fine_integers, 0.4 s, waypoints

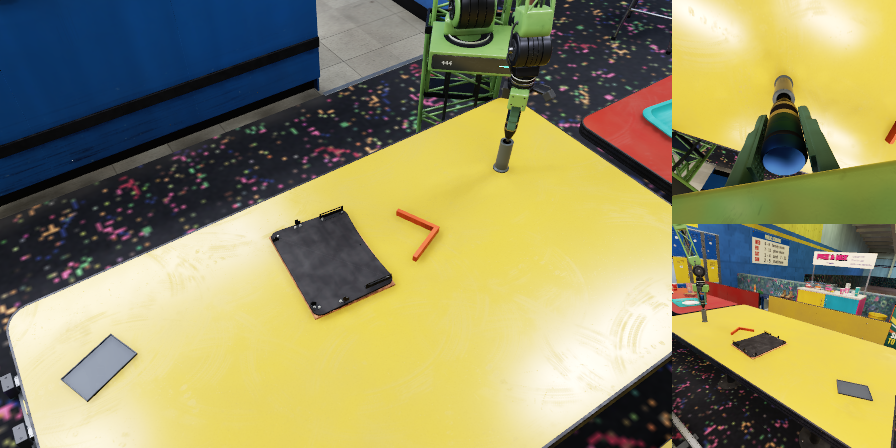R 587 132 927, 0 0 -100, 99 -13 0, 36. Base. Camera 1988 -98 1971, -66 -14 -73, -18 98 -3
58696,13155,92699,23575,20754,-2,3616,0,0,0

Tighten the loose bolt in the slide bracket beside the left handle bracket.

58696,13155,100199,23600,20717,50,2627,37,-19,3
